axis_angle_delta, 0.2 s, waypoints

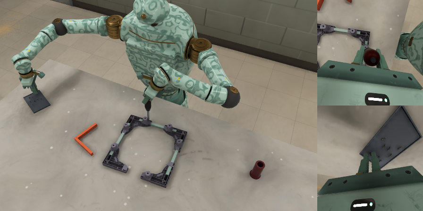R 519 -559 29, 0 1 -100, 87 49 0, 9. L 422 101 182, 0 -43 -90, -100 0 -1, 32. Base. Camera 1201 548 1134, -60 -30 -74, -44 90 0

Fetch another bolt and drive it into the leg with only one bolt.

right position: 0.0 0.0 0.0; gripper: 1.0
left position: -0.1 -0.1 -0.1; gripper: 2.2
